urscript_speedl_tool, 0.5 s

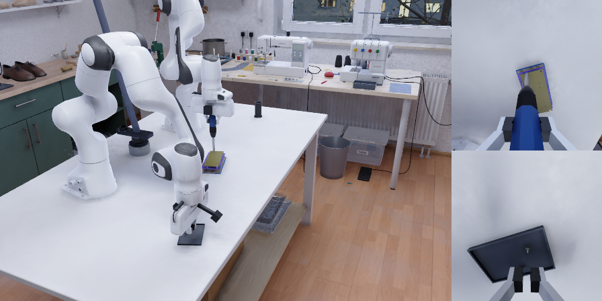R -131 782 1114, -1 100 0, -38 0 -92, 8. L -73 645 1726, -1 100 -1, 91 0 -42, 28. Camera 1587, -1 42 91, 100 2 0

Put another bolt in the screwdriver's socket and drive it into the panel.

speedl(in_tool([0.000, 0.000, 0.000, 0.00, 0.00, 0.00]), a=5) # right
rq_move(226) # right
speedl(in_tool([0.000, 0.000, -0.007, 0.00, 0.00, 0.00]), a=5) # left
rq_move(255) # left
